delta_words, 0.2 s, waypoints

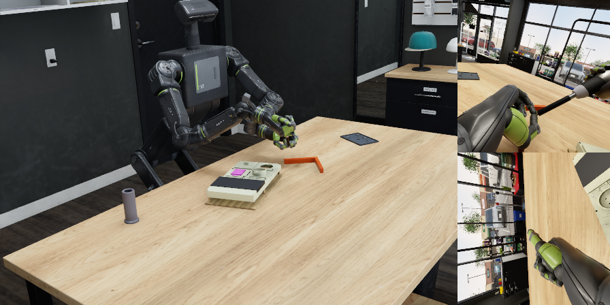R 227 505 1813, 97 -23 -11, 7 65 -76, 0, tips 65 95 80, 22 33 70, 5 28 64, -11 27 63, -28 40 72. L 201 659 1952, 22 48 -85, -96 28 -9, 0, tips 17 -39 106, 19 -51 108, 7 -44 67, -10 -41 60, -21 -40 54. Base. Camera 731, -2 32 95, 100 6 0

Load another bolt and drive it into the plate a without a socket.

R up 1 tipaway 0t499500500i500503495m500505494r500502496l500500499 L down 2 away 2 tipaway 0 open 1t500498499i501503498m500500500r500501500l500500500
